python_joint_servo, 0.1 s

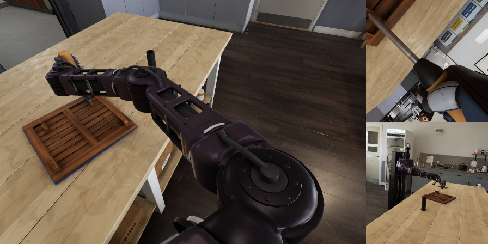R joints 79 23 -86 52 4 -56 -6, 756 -274 946, 42 -90 -13, 88 43 -21, 0, tips 30 50 88, 17 31 70, 5 25 66, -7 21 63, -18 23 64. Torso joints 583. Base. Head -51 50. Camera 100 -62 1300, 41 -50 -77, -77 -63 0
arm.servo_j([1.377, 0.405, -1.505, 0.906, 0.067, -0.984, -0.105])
arm.gripper.move(0.000)
arm.move_thumb(0.030, 0.050, 0.088)
arm.move_index(0.017, 0.031, 0.070)
arm.move_middle(0.005, 0.025, 0.066)
arm.move_ring(-0.007, 0.021, 0.063)
arm.move_little(-0.018, 0.023, 0.064)
torso.move(0.583)
base.move(0.000, 0.000, 0.000)
head.move(-0.886, 0.873)

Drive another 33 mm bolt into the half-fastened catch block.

arm.servo_j([1.376, 0.403, -1.504, 0.903, 0.071, -0.981, -0.107])
arm.move_thumb(0.028, 0.062, 0.081)
arm.move_index(0.016, 0.037, 0.043)
arm.move_middle(0.005, 0.038, 0.045)
arm.move_ring(-0.009, 0.035, 0.043)
arm.move_little(-0.019, 0.033, 0.037)
